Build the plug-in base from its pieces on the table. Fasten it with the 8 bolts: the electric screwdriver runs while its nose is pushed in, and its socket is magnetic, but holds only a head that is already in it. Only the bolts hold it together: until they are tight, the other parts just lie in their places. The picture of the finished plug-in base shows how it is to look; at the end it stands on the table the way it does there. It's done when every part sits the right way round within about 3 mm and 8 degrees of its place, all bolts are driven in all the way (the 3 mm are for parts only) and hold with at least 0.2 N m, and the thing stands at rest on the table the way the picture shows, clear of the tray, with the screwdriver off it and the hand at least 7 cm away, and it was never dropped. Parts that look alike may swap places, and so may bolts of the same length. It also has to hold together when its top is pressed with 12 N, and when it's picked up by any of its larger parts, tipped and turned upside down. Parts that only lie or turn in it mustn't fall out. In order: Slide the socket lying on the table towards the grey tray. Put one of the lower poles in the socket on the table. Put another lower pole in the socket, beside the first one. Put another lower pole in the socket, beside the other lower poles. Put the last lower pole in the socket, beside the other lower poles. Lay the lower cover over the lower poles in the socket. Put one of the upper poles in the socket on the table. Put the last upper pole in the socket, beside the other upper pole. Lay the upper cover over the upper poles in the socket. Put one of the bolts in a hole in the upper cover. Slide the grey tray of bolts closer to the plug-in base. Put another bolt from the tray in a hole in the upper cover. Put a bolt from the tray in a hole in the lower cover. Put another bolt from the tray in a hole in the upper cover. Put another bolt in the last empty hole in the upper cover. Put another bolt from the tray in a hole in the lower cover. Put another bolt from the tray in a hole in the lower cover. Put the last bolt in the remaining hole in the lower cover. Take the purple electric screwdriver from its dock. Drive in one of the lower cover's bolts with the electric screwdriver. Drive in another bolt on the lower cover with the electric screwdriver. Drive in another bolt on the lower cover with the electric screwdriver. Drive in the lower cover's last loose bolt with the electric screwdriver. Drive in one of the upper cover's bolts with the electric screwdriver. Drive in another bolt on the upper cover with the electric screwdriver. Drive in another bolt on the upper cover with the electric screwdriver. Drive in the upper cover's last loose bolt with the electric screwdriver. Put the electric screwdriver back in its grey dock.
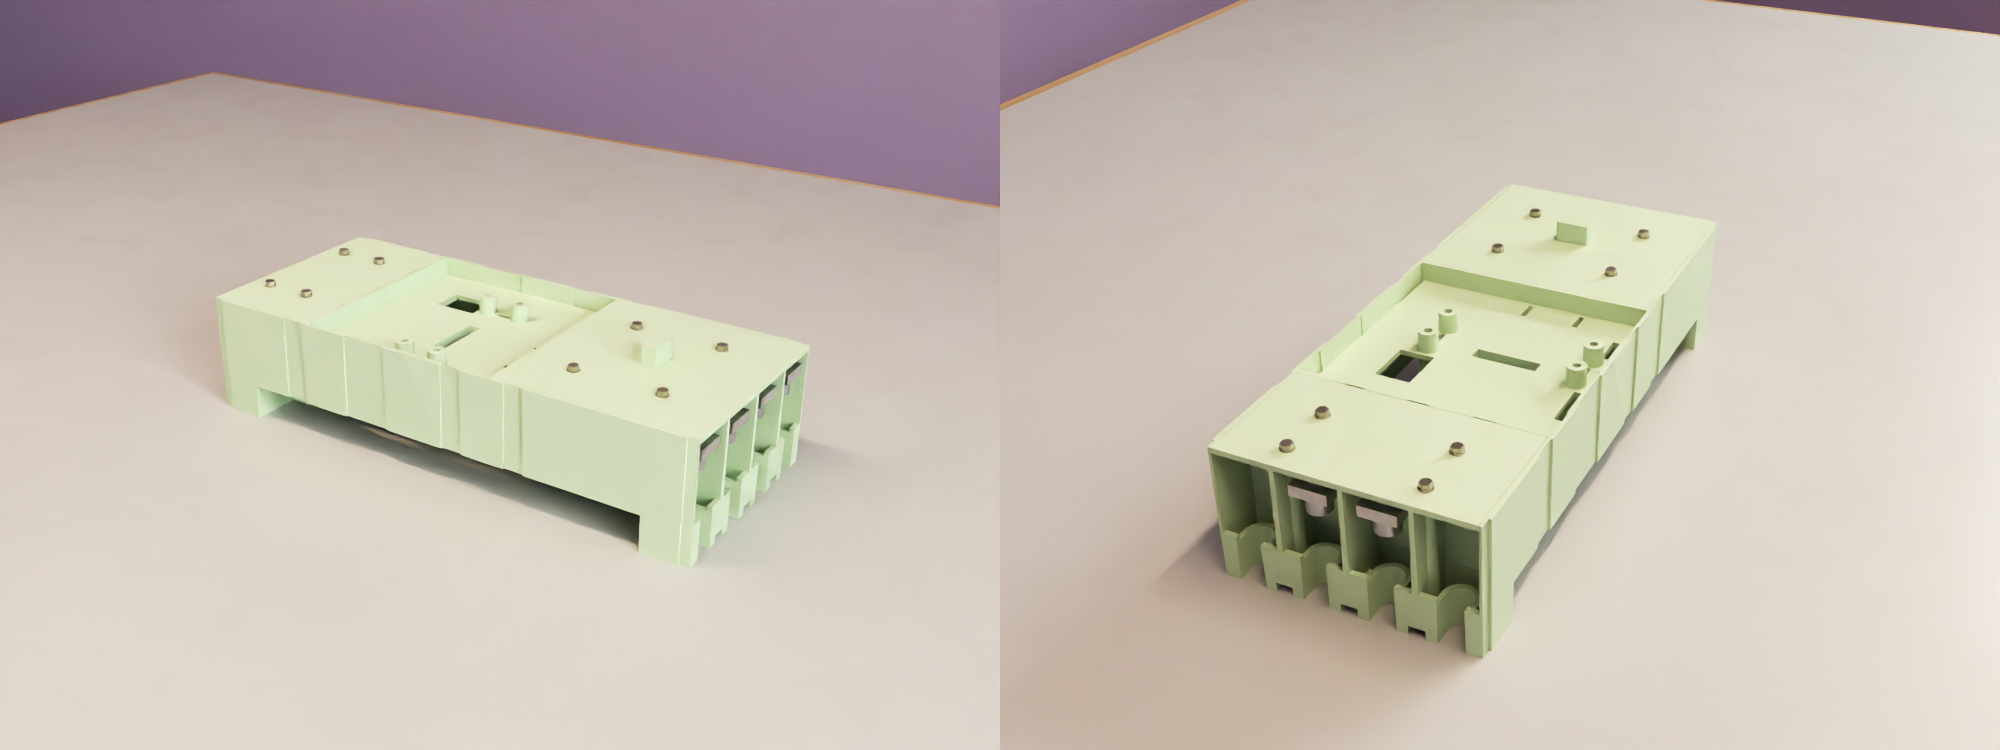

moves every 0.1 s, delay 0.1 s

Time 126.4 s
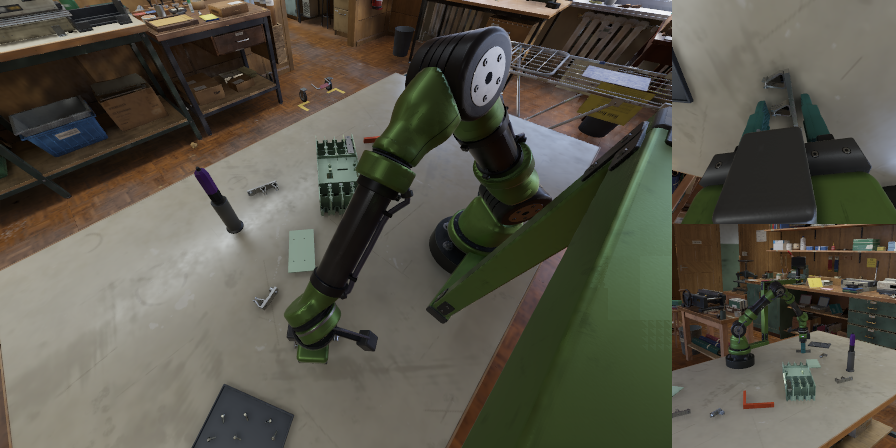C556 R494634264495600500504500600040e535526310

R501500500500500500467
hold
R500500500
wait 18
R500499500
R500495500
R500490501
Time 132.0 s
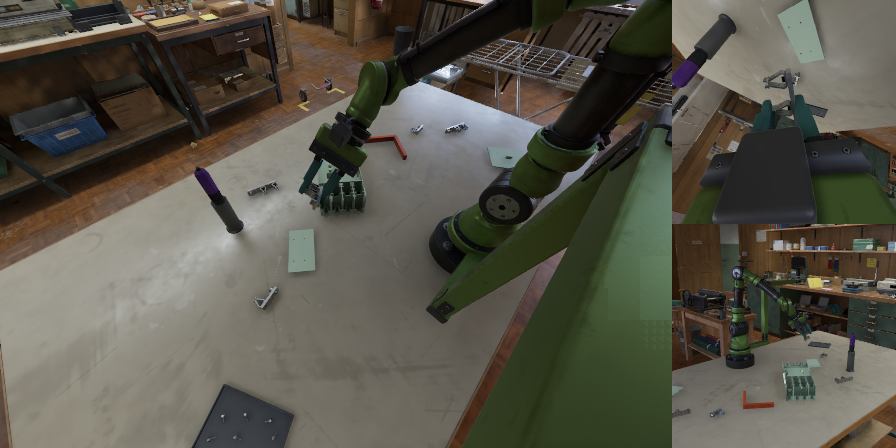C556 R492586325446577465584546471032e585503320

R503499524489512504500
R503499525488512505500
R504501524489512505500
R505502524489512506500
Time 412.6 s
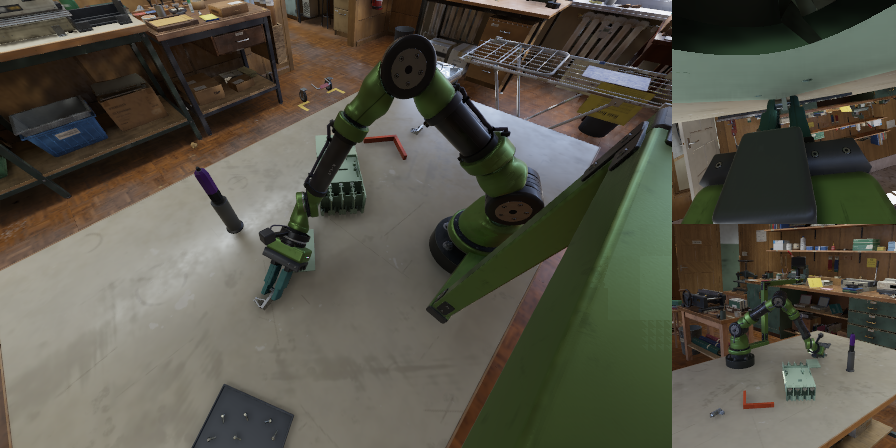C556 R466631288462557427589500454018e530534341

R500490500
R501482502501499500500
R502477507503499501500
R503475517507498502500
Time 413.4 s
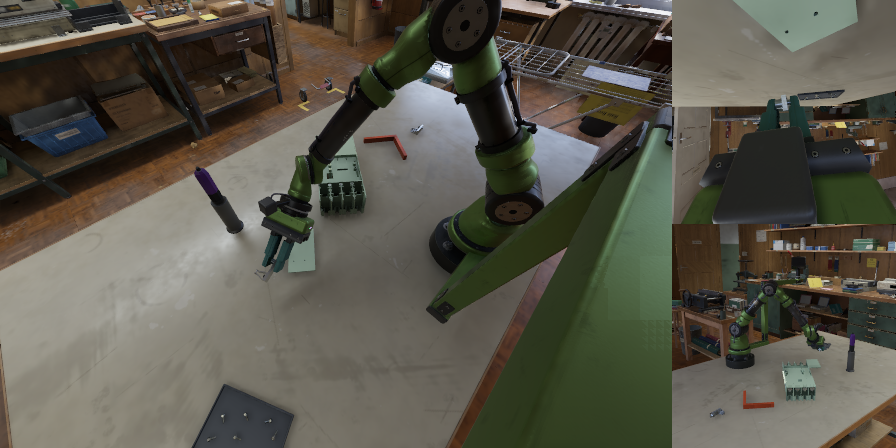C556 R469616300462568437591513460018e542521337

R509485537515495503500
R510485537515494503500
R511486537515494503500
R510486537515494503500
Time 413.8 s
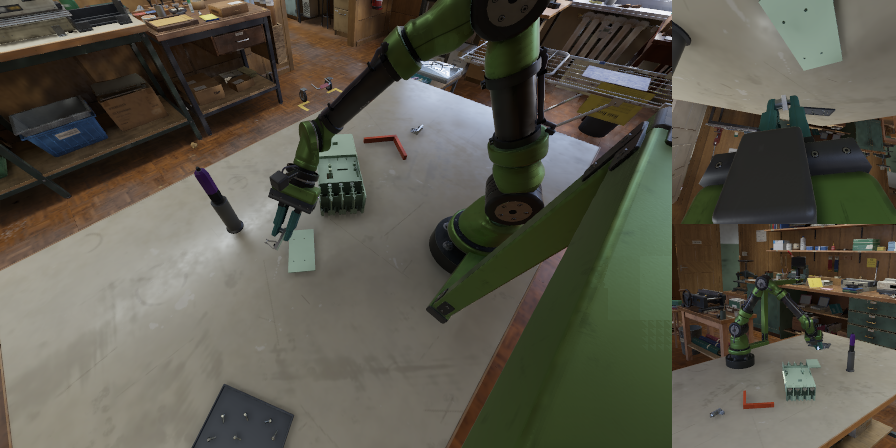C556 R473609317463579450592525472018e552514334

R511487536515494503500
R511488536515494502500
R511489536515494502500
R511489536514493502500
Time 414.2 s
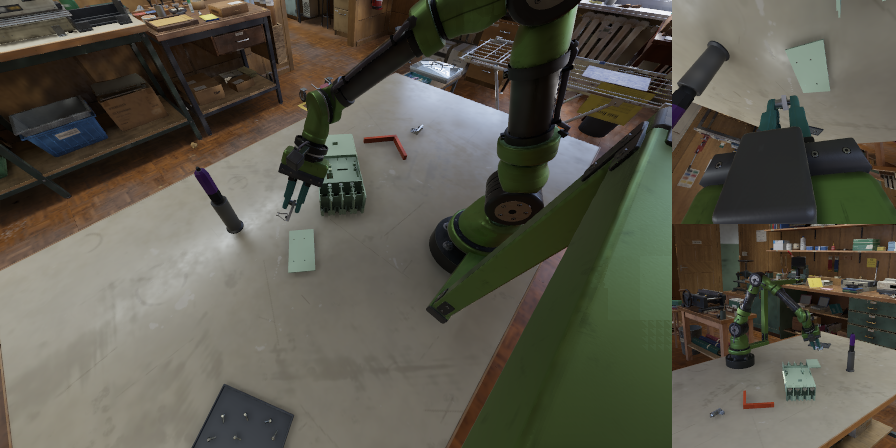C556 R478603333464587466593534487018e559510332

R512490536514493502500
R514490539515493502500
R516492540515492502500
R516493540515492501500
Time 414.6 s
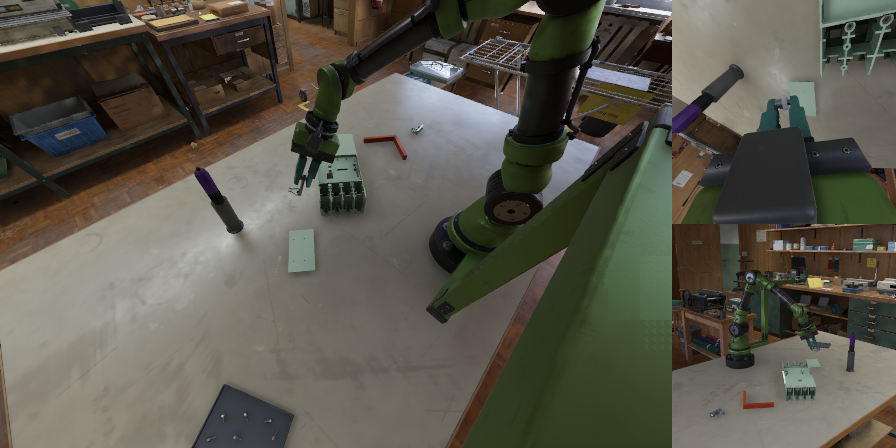C556 R484599350464591482592538505018e565507331

R515494539515492501500
R515495538515492501500
R517496538514492501500
R517497538514492501500
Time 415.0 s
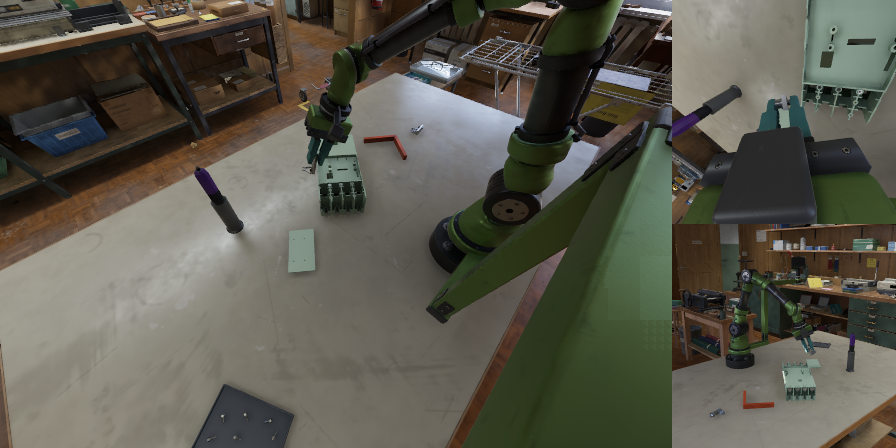C556 R491596367463593498590536525018e569506331

R518498538514492501500
R518499538514492501500
R518500537513492500500
R519501536513491500500
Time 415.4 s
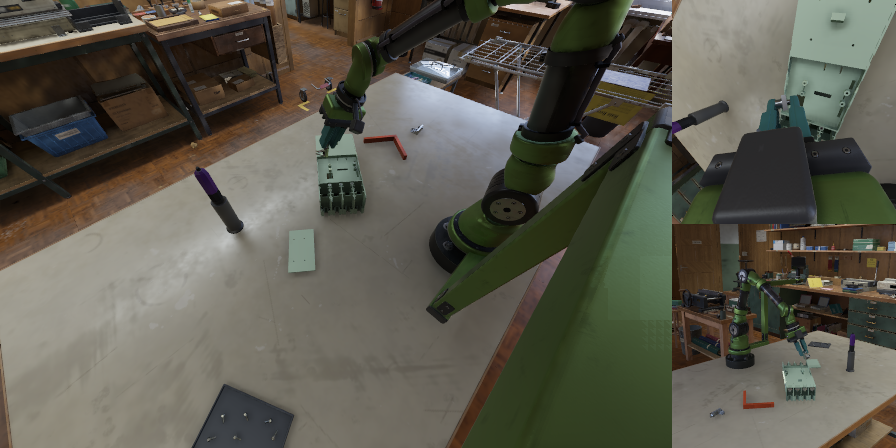C556 R499596383461591513585530543018e573505332

R520502537513491500500
R521503538514492500500
R522506539514492500500
R523508539514491500500
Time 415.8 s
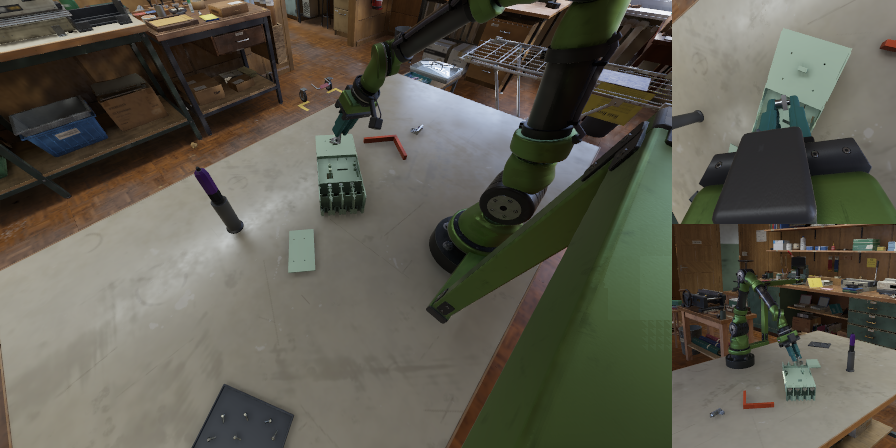C556 R508597400459587526578520559018e574505335

R522510537513491499500
R517513528510493499500
R510514517507496499500
R505512507
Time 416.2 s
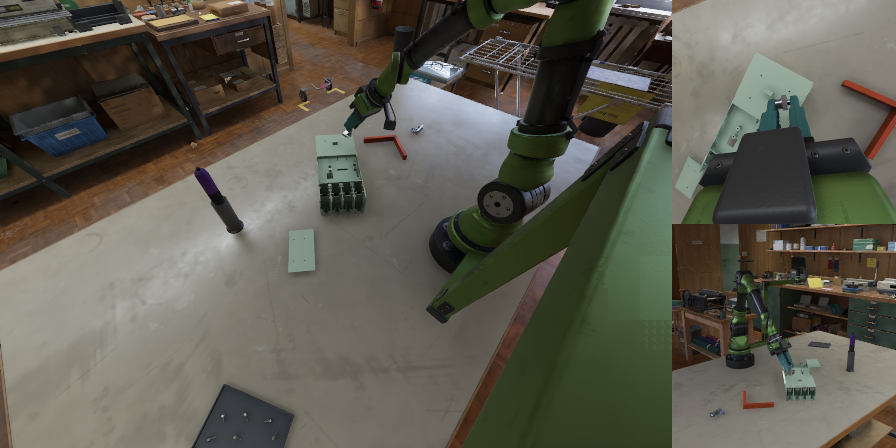C556 R516602414456583535571508570018e576507342

R501508502501499500500
R500504500
hold
hold
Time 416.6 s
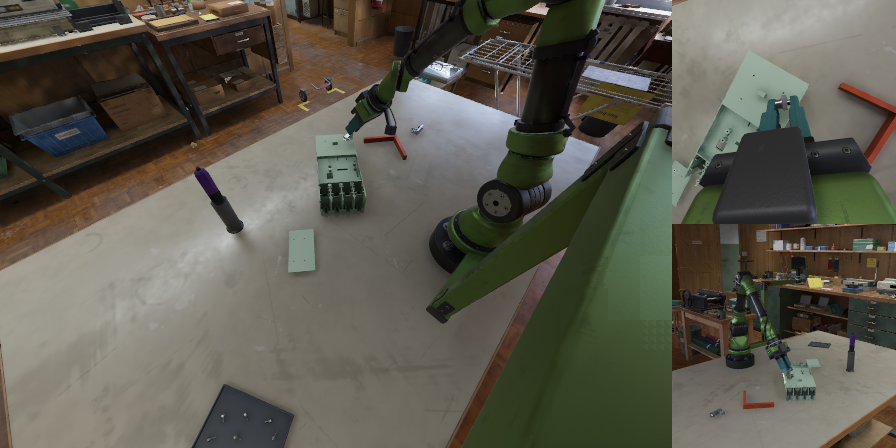C556 R517605415456582536570506571018e576508345

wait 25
R500502500
R499504500500499499500
R499505500501499498500
R499505499
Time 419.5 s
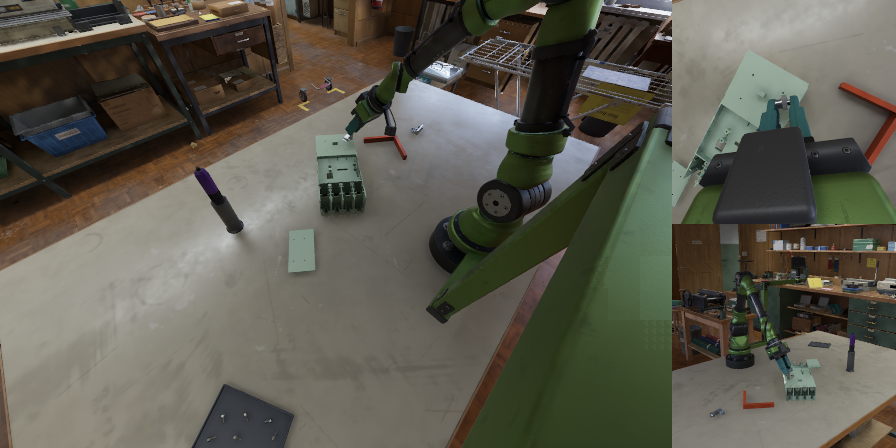C556 R516606415456582536570506571018e575508346

R500506499500500499500
R500505500
R499503500
hold
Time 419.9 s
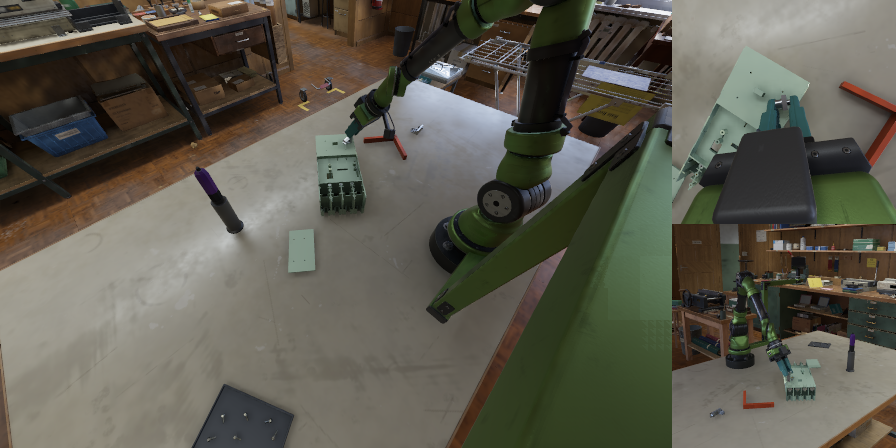C556 R516608415457583537570504572018e574509347

R499501500
R500502500
hold
R500502500
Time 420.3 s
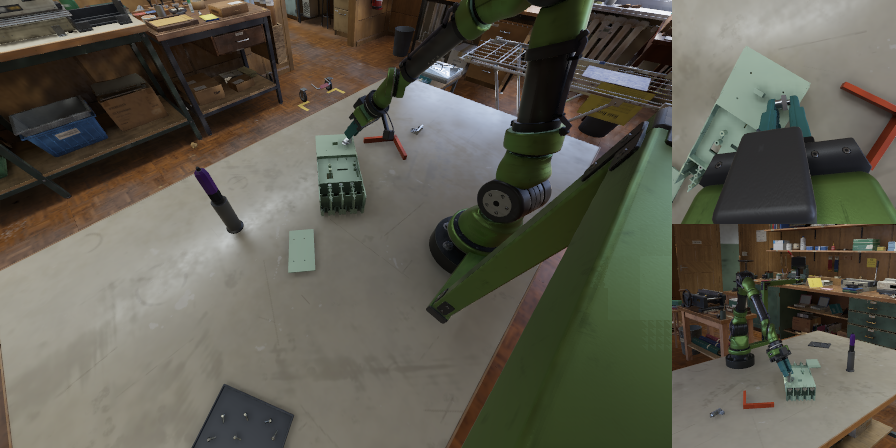C556 R516609415457583537570504572018e574509347

hold
R500500500500500500500
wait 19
R500500500500500500518
hold
hold
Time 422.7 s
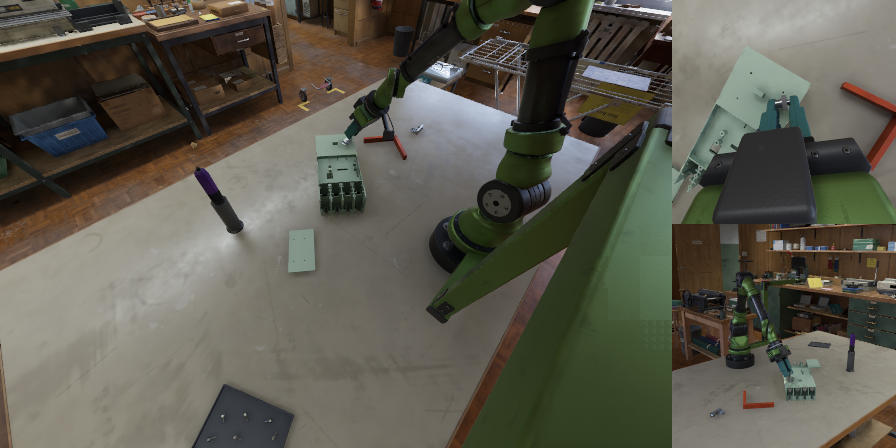C556 R516609415457583537570504572018e574509347

hold
hold
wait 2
R502497499
R504493497
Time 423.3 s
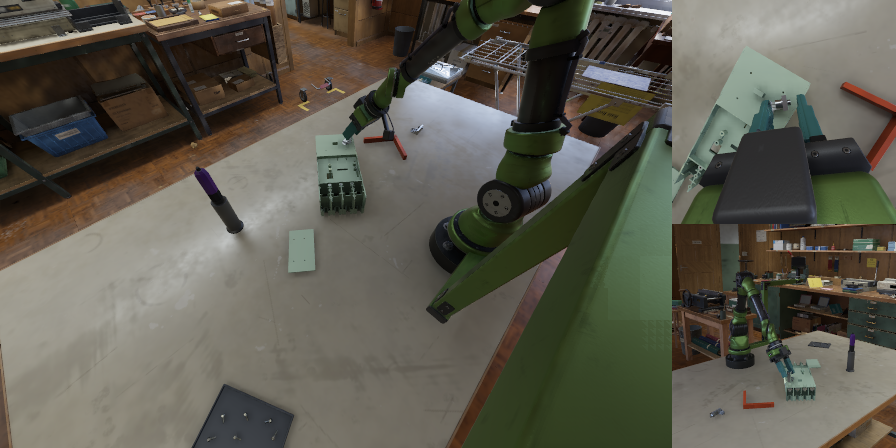C556 R516609415457583537570504572036e574509347

R507487494
R508483493499500500493
R507483494497499501500
R506487496494498502477
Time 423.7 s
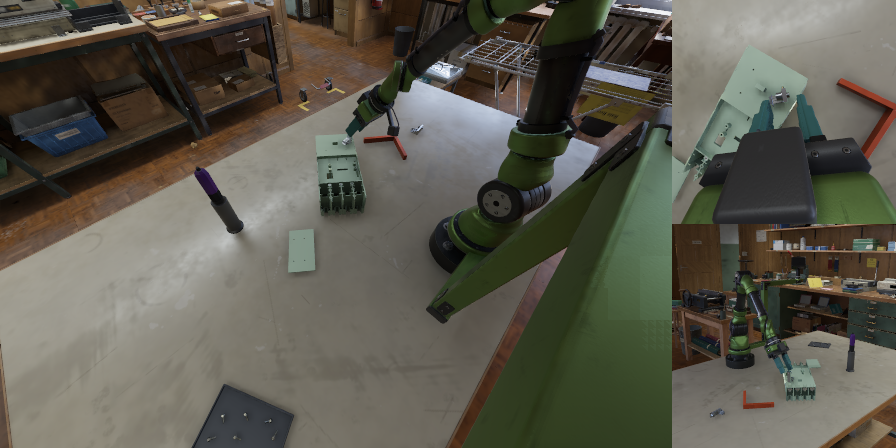C556 R519604413457583536570505572036e577507342

R505491499490497504500
R502494502487496506500
R500497504486495507500
R500498504485495507500
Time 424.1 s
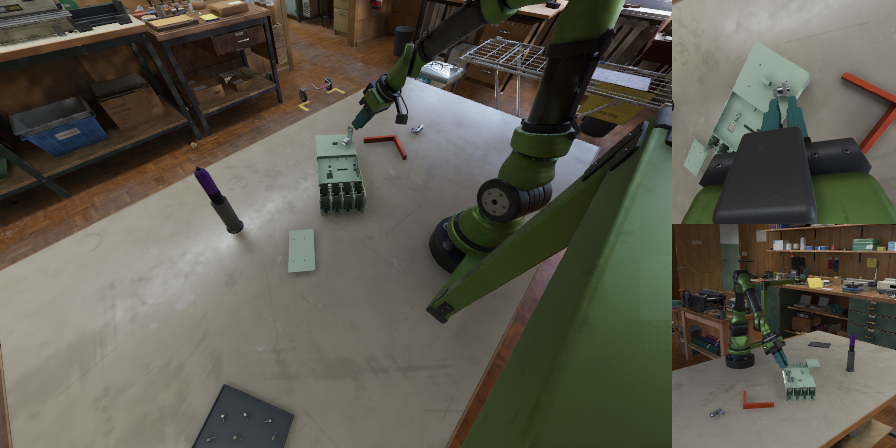C556 R521599412451584523566519573013e579507343

R500498504485495508500
R500499505485495508500
R501500505485495507500
R501500504485495507500
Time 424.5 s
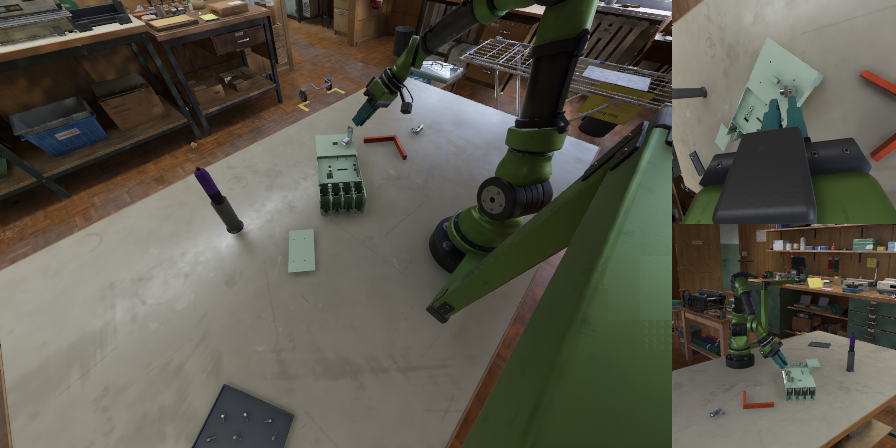C556 R521598414441580500557542571013e580511354

R501500503485495508500
R501501504485495508500
R501502504485496508500
R501502504485496508500
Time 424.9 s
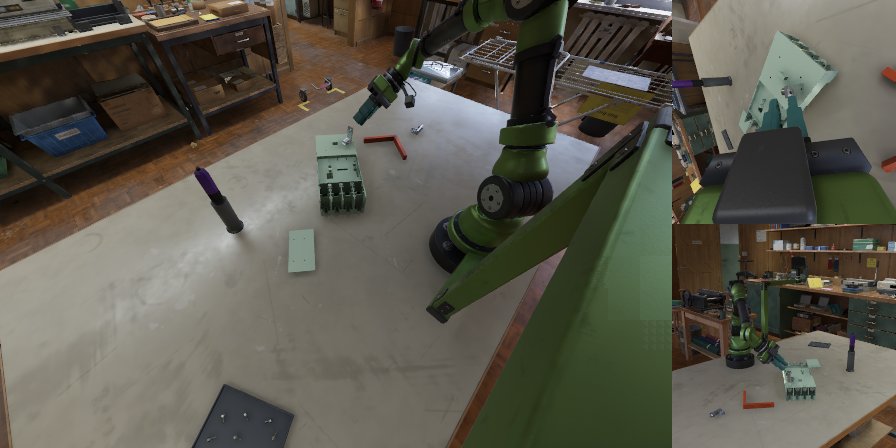C556 R521599416433571477546563563013e581518366

R501502504485495508500
R502503505486495508500
R501503505486496509500
R502504505485496509500
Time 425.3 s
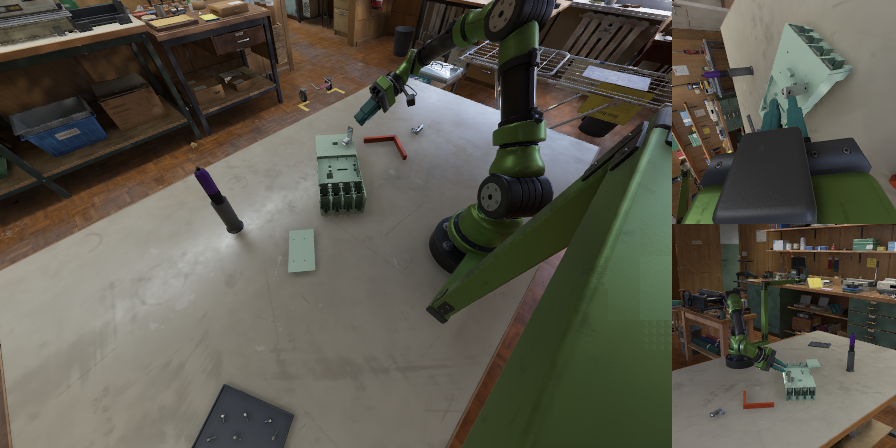C556 R522600418428555458533581549013e584529378

R502504505485495508500
R503504505486495508500
R502505505486496509500
R503506506485496509500
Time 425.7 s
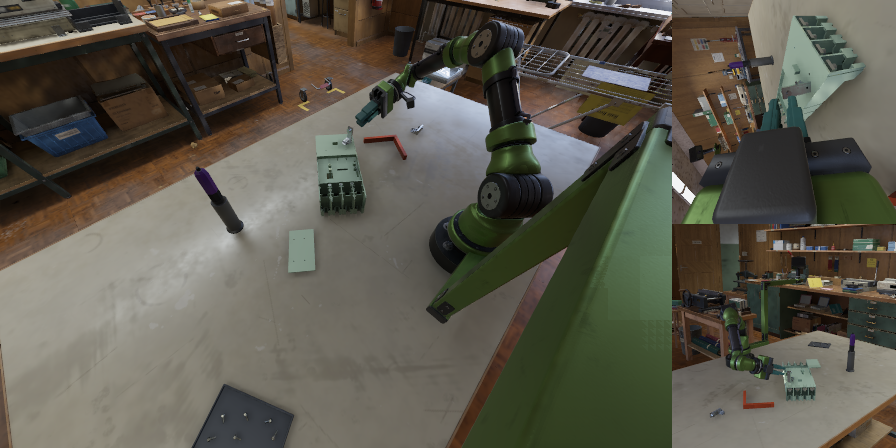C556 R523601420426535443519593531013e586544388

R503506506485496509500
R502507505486496509500
R502507505487496508500
R502507504487497507500
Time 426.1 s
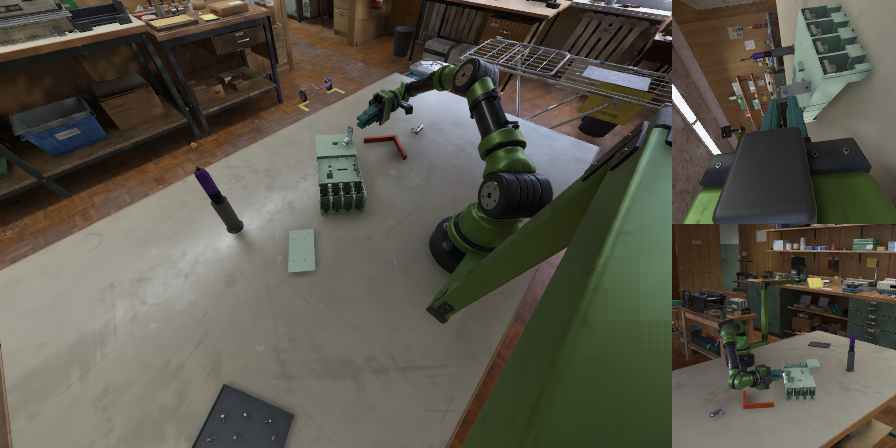C556 R524604422427511433504599511013e588562395

R498505500490498506500
R495503497494498504500
R494501495497499502500
R494500495
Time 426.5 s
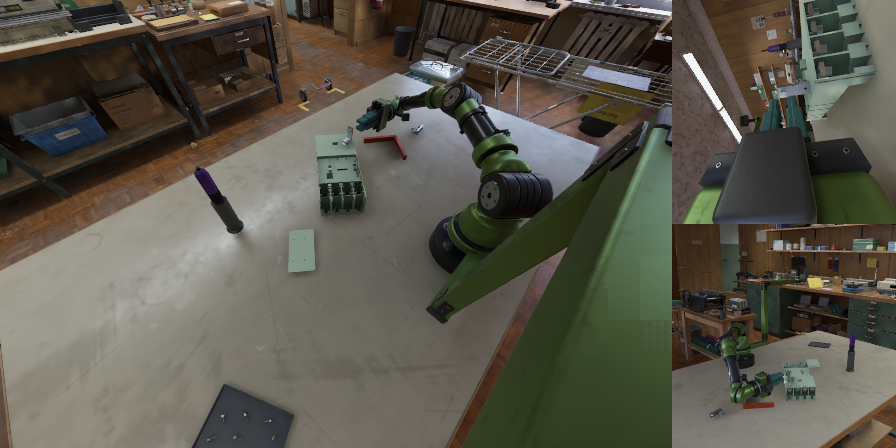C556 R523606423429494430496600496013e586575397

hold
R499500499
hold
hold
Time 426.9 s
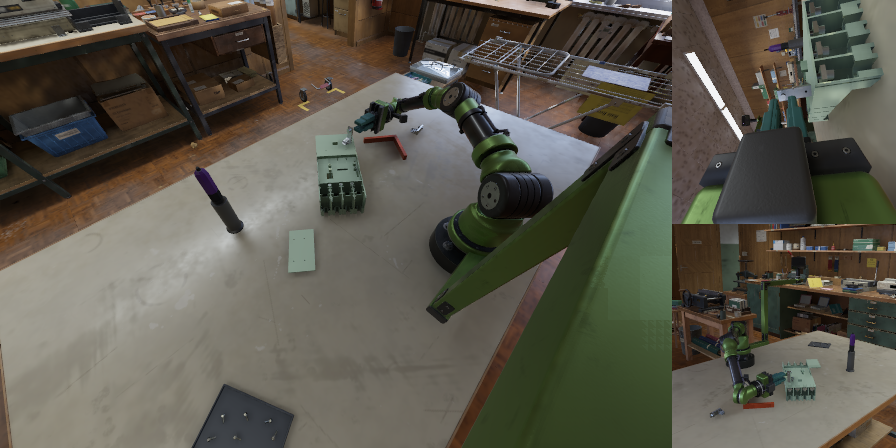C556 R522606421429493430495600495013e586574397

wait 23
R499500499
R498499498500499500500
R495499496
R492500493501499500500
R492500492501498499500
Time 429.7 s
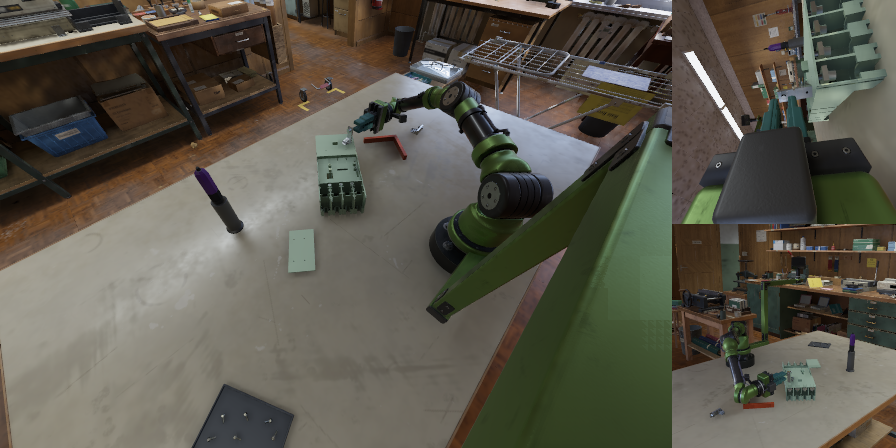C556 R521606421430493429495600495013e585573397

R494500494
R495500495
R496499496
R497499497
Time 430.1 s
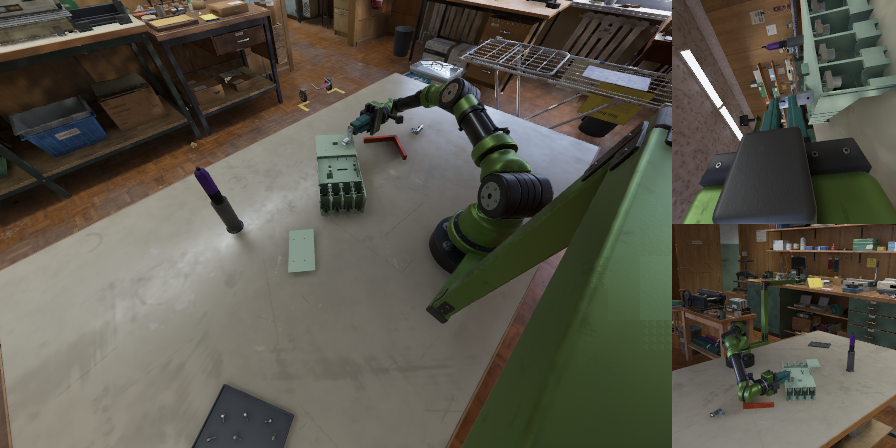C556 R518606418431494428496600496013e584571397

hold
R499500499
R499500500501499500496
R500500500
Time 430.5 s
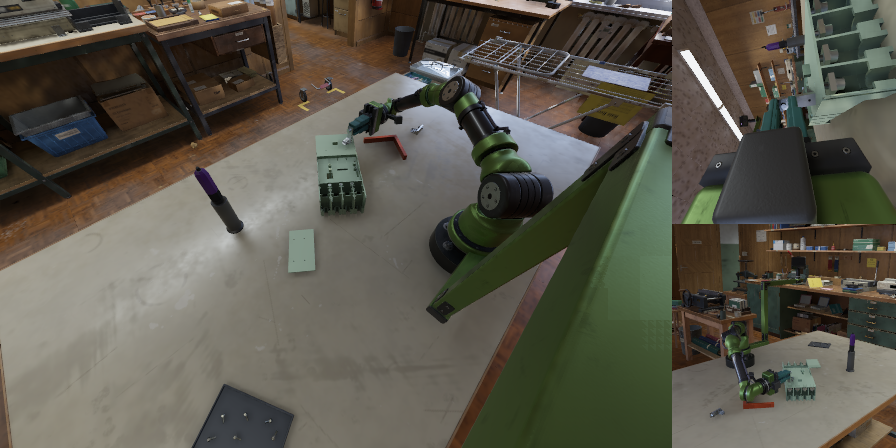C556 R517606417431494428496600496013e584570397

R500500500500500500500
R500500500500501500504
hold
R500501500500500500515
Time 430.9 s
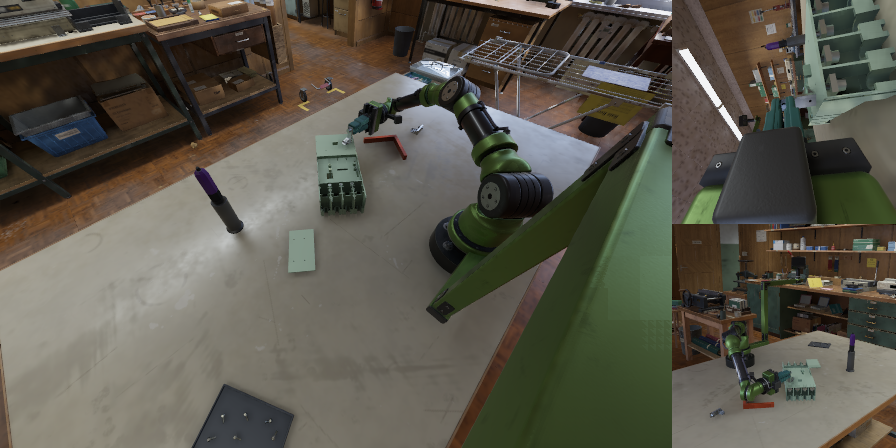C556 R517606417431495428496600497008e583570397

R500501500500500500492
hold
hold
hold
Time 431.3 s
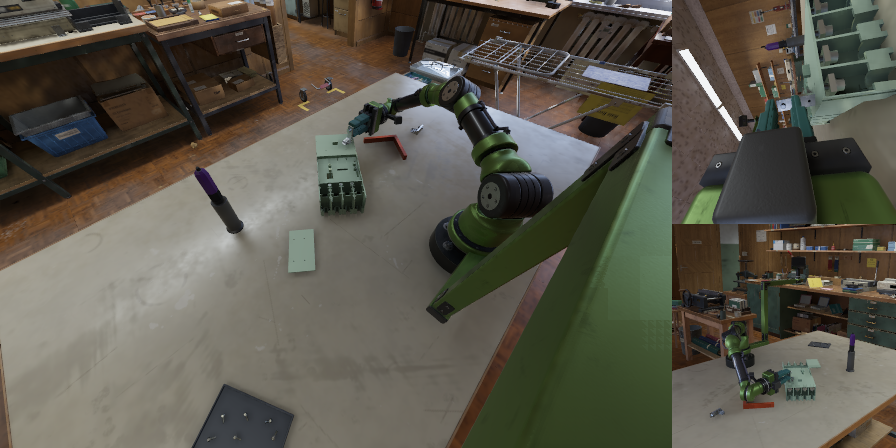C556 R517606417431495428496600497017e584570397

hold
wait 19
R500500500
R500496500
R500492498500499499500
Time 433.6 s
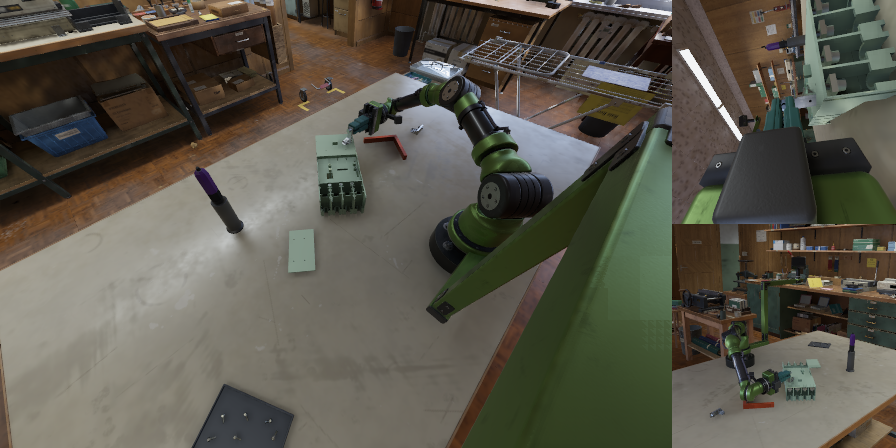C556 R517606417431495428496600497007e584570397

R499486493502498498500
R498482487504498497500
R496485477508496495500
R495490469511493494500
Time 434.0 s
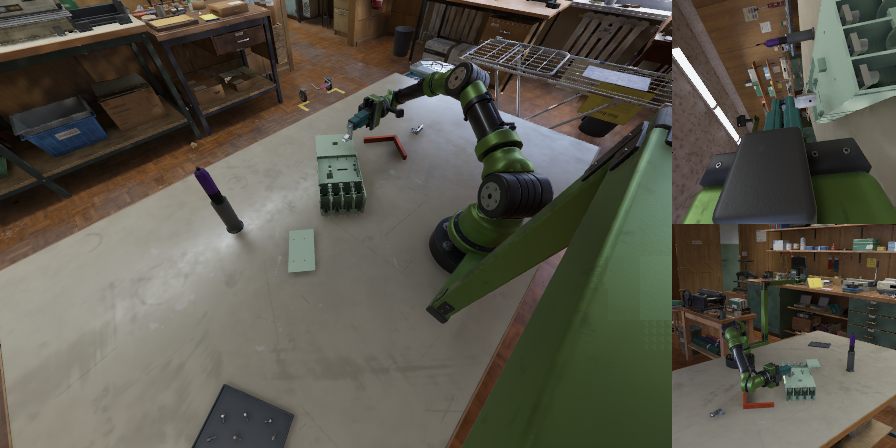C556 R516599413433501426500600501007e584562395

R495492465512492493500e489456482
R496493465513492492500
R497495466514492493500
R498498469514493494500
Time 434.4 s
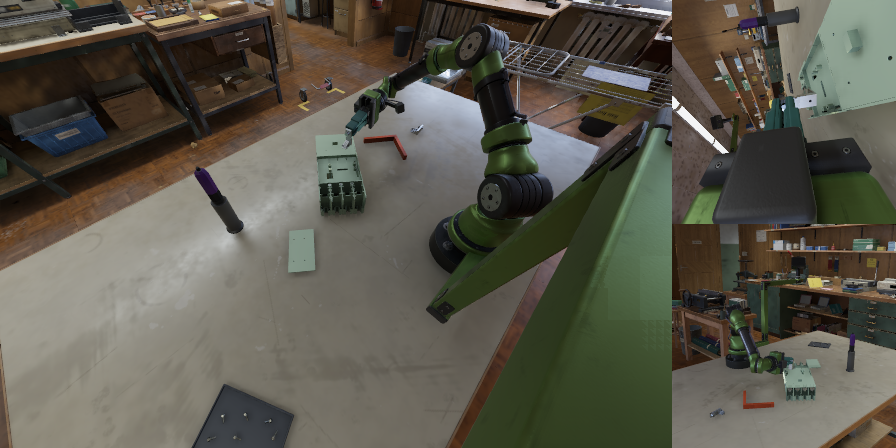C556 R514596397443522421510597521007e580543387

R498499472514493494500
R498499473514493494500
R499500475514493495500
R499501477514493495500
